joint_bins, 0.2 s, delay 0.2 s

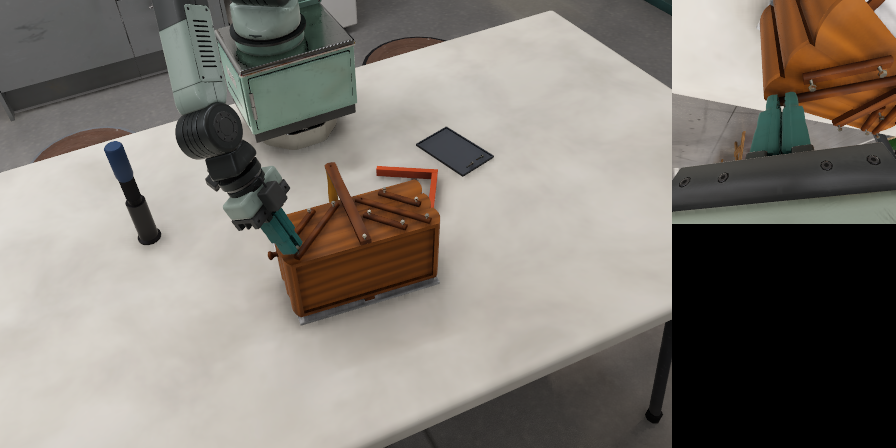R joints 39 47 18 97 24 31 -87, 537 -186 180, 33 31 -89, -64 77 3, 6. Camera 1240 -337 920, -67 22 -70, 39 92 -8

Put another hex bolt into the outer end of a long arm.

128 128 128 129 128 127 128 0
